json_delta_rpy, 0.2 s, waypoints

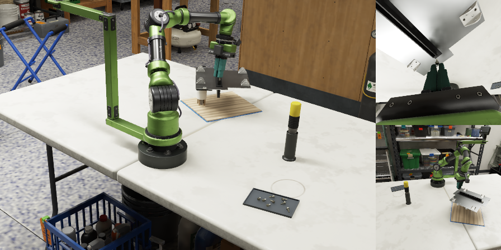R 404 79 942, -24 -4 -97, 14 -99 0, 6. Camera -1131 -1054 1618, 69 58 -43, 65 -76 3

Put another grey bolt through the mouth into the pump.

{"arm": {"position": {"x": -0.1, "y": -0.8, "z": -13.6}, "rotation": {"roll": 0.1, "pitch": 0.3, "yaw": -0.5}, "grip": 0.00}}
